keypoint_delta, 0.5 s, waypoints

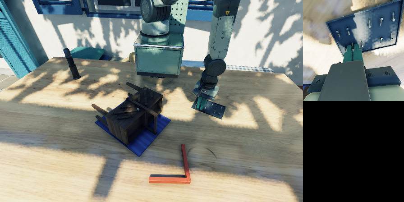R 248 483 515, 0 100 0, 81 0 -58, 6. Camera 502, 1 66 75, 100 -1 0

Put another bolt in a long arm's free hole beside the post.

R461399502446485446430485446
